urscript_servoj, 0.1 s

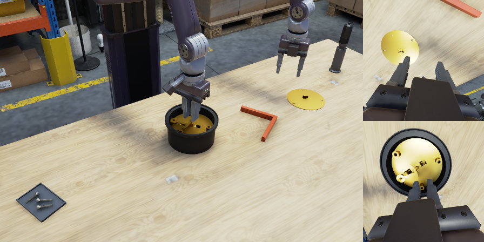R joints -11 64 24 66 0 26 -102, 507 -102 880, -1 -1 -100, 92 39 -1, 19. L joints 20 64 19 77 1 21 -71, 470 336 883, 0 0 -100, -77 -64 0, 60. Torso joints 870. Base. Camera 1214 -562 1517, -67 41 -62, 52 86 0
servoj([-0.1876, 1.1245, 0.4142, 1.1453, -0.0011, 0.4556, -1.7755]) # right
rq_move(205) # right
servoj([0.3448, 1.1164, 0.3245, 1.3362, 0.0129, 0.3676, -1.2363]) # left
rq_move(92) # left
set_torso([0.870])
set_base([0.000, 0.000, 0.0000])

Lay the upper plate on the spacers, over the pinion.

servoj([-0.1877, 1.1254, 0.4137, 1.1444, -0.0013, 0.4568, -1.7753]) # right
servoj([0.3762, 1.2145, 0.2795, 1.2195, -0.0017, 0.4254, -1.0884]) # left
set_base([0.000, 0.000, -0.0003])
